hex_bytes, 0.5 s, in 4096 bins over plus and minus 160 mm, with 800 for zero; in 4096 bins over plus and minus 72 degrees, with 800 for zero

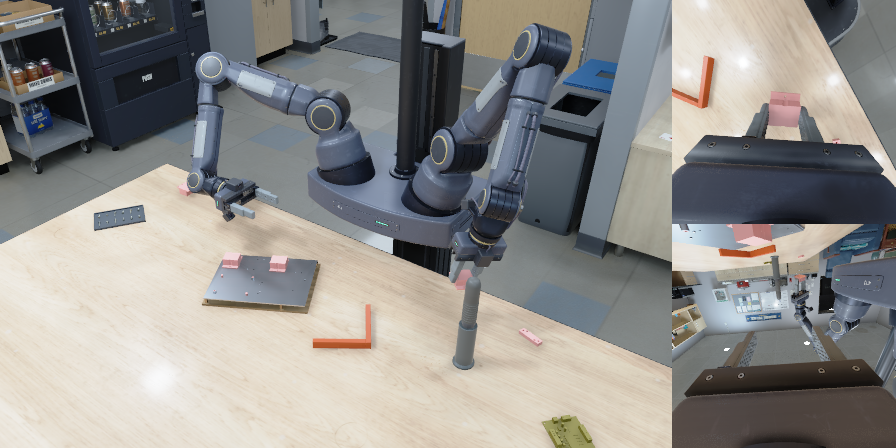R -205 841 1382, 80 0 -60, 60 0 80, 79. L 277 885 1134, -22 96 15, 95 18 24, 40. Base. Camera 1007, -1 54 84, 100 2 0

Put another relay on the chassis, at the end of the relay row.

7F98077FC8007FB7FF475B9A41588786485B9BDB9A800800800
